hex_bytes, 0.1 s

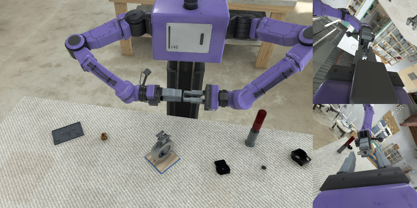R 70 685 712, 99 1 -12, -6 -87 -50, 58. L 101 685 708, -99 0 12, -10 50 -86, 17. Camera 1008, -2 72 70, 100 3 0

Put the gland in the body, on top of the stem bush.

7F7805815800800800632800800800800800800FF6
